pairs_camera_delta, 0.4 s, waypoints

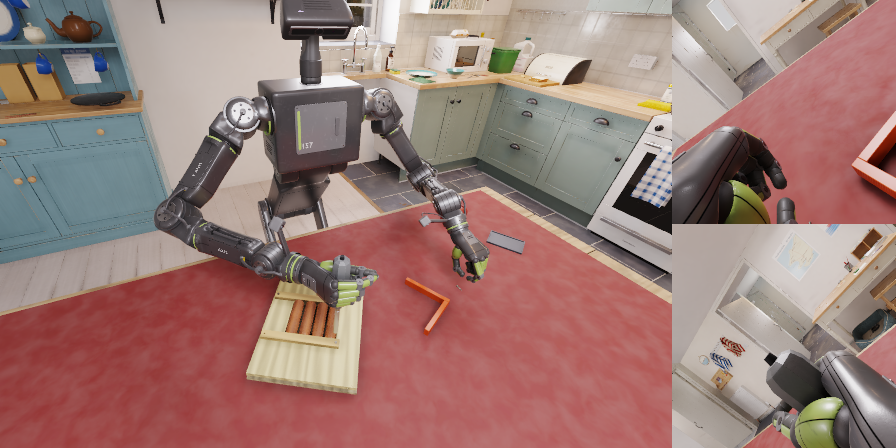R 68 96 618, 98 -12 15, 19 51 -84, 0, tips 15 51 122, 16 61 124, 6 43 78, -10 38 74, -22 36 71. L 364 155 882, 5 92 38, -48 -31 82, 1, tips 17 -35 106, 19 -59 107, 6 -43 74, -10 -40 66, -21 -39 60. Base. Camera 681, 3 -81 -58

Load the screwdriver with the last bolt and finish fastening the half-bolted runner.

R: position x=+0 y=-1 z=+0 rotation rx=-0.1 ry=-0.2 rz=+0.3 grip=+1 thumb thumb_x=+2 thumb_y=+13 thumb_z=-6 index index_x=+2 index_y=-11 index_z=-4 middle middle_x=+0 middle_y=+0 middle_z=-5 ring ring_x=+0 ring_y=+2 ring_z=-8 little little_x=+1 little_y=+3 little_z=-11 | L: position x=+1 y=+2 z=+1 rotation rx=+1.4 ry=+14.5 rz=+8.9 thumb thumb_x=+0 thumb_y=-1 thumb_z=+0 index index_x=+0 index_y=+0 index_z=+0 middle middle_x=+0 middle_y=+0 middle_z=+0 ring ring_x=+0 ring_y=+0 ring_z=+0 little little_x=+0 little_y=+0 little_z=+0 | base forward=+0 left=+0 turn_left=+0.0
